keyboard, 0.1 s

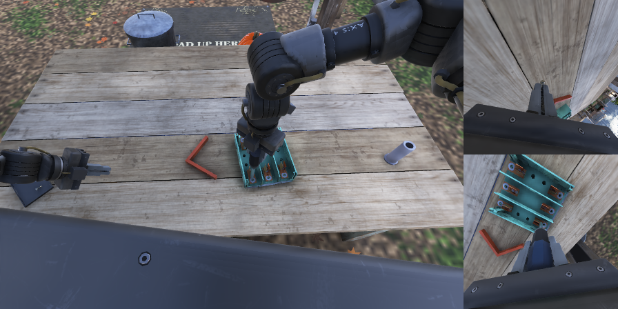R 69 513 299, 1 100 0, 76 0 -64, 33. L -413 621 299, 47 81 34, 36 -53 77, 3. Base. Head 7 60. Camera 695, 0 87 50, 100 0 0

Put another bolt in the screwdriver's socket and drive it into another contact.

R> x33 L> d19 r2 w1 i6 e6 x3
